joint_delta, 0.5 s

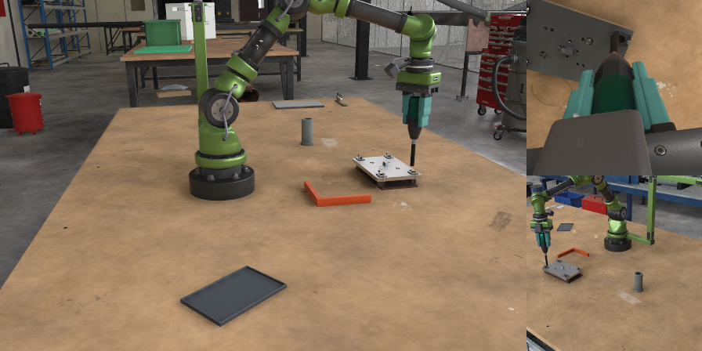R joints -9 34 -25 77 -10 85 -71, 489 -61 929, 1 1 -100, 50 -87 0, 34. Camera -70 -1216 1199, 14 94 -32, 99 -15 -2

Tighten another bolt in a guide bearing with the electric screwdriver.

R523501500491496510475466
